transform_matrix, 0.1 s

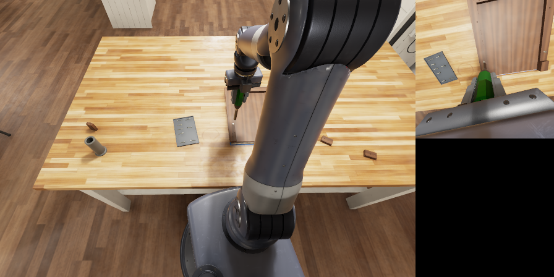R 456 -78 951, 0 0 -100, -6 -100 0, 30. Base. Camera 7 139 1480, 50 -11 -86, -22 -98 0
matrix: 0.998 -0.063 0.002 0.456 -0.063 -0.998 -0.001 -0.078 0.002 0.001 -1.000 0.951; gripper: 0.030
base: 0.000 0.000 0.000

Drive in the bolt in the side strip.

matrix: 0.998 -0.062 -0.001 0.457 -0.062 -0.998 -0.002 -0.078 -0.001 0.002 -1.000 0.942; gripper: 0.000
